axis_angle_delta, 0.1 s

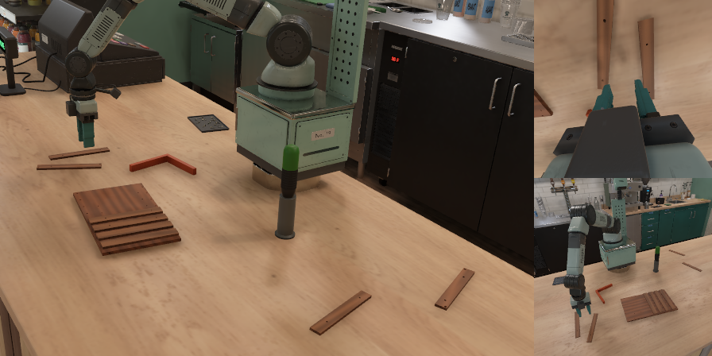R 439 -361 65, 0 1 -100, -9 -100 -1, 41. Camera 1018 1282 736, -54 -73 -41, -82 57 6

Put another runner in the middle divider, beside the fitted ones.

position: -0.4 -3.8 -0.5; rotation: -0.13 -0.15 0.98 0.4
